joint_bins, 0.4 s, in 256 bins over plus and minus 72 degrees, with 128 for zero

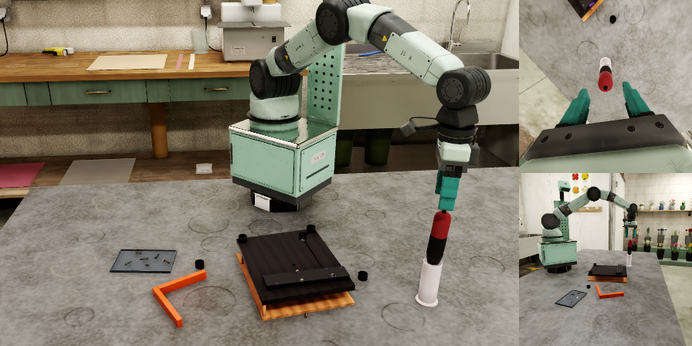R joints -66 52 12 61 -10 67 -39, 202 559 261, 0 0 -100, -90 -44 0, 60. Camera 1141 840 712, -71 -58 -40, -63 78 0

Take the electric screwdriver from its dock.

128 133 128 130 128 122 128 140
